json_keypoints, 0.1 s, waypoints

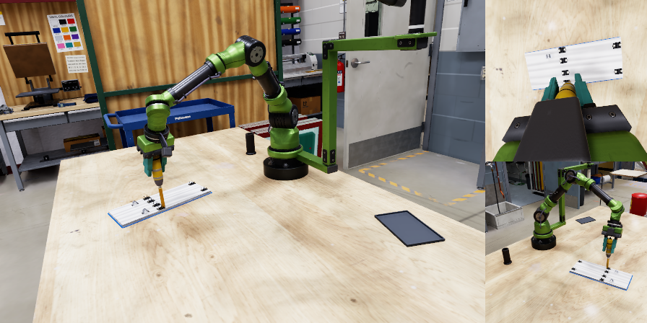R 484 29 136, 11 -41 -91, -96 -27 1, 34. Camera 621 1013 473, -38 -86 -33, -90 43 -8
{"arm": {"points": [470.5, 77.8, 244.7, 509.4, 36.2, 135.7, 457.8, 21.7, 136.1]}}

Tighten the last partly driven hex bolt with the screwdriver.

{"arm": {"points": [470.0, 78.0, 241.9, 493.0, 31.6, 133.2, 473.7, 26.2, 133.3]}}
